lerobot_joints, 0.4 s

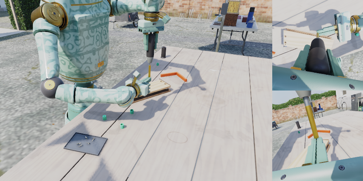R joints 32 33 -43 86 151 -58 98, 477 -55 150, 14 99 0, 99 -14 0, 1. L joints 103 1 -82 76 136 -123 83, 478 -46 316, 0 0 -100, -57 -82 0, 36. Torso joints 323. Base. Camera 813 -886 577, -38 79 -48, 90 44 0
{"right_j1.pos": 31.7, "right_j2.pos": 33.5, "right_j3.pos": -43.5, "right_j4.pos": 86.0, "right_j5.pos": 151.0, "right_j6.pos": -58.1, "right_j7.pos": 98.1, "right_grip.pos": 1, "left_j1.pos": 103.4, "left_j2.pos": 1.5, "left_j3.pos": -82.3, "left_j4.pos": 76.1, "left_j5.pos": 136.4, "left_j6.pos": -123.1, "left_j7.pos": 83.1, "left_grip.pos": 33, "t1.pos": 322.8, "forward.pos": 0.0, "left.pos": 0.0, "turn_left.pos": 0.0}

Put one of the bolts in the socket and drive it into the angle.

{"right_j1.pos": 31.6, "right_j2.pos": 33.2, "right_j3.pos": -43.2, "right_j4.pos": 85.5, "right_j5.pos": 151.2, "right_j6.pos": -58.6, "right_j7.pos": 97.5, "right_grip.pos": 14, "left_j1.pos": 103.3, "left_j2.pos": 1.6, "left_j3.pos": -82.1, "left_j4.pos": 76.3, "left_j5.pos": 136.4, "left_j6.pos": -122.9, "left_j7.pos": 83.1, "left_grip.pos": 23, "t1.pos": 322.9, "forward.pos": 0.0, "left.pos": -0.2, "turn_left.pos": 0.0}
